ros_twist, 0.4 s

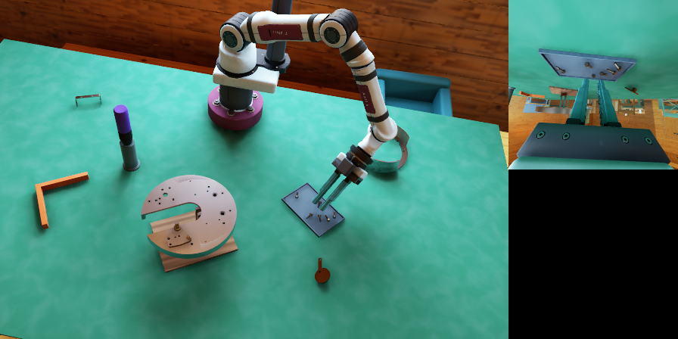R 321 291 39, 56 -48 -67, 64 76 0, 16. Camera 1067 175 1042, -63 -6 -77, -18 98 7

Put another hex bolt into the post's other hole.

twist: {linear: {x: 0.035, y: -0.027, z: -0.041}, angular: {x: 0.00, y: 0.00, z: 0.02}}
gripper: {position: 0.016}
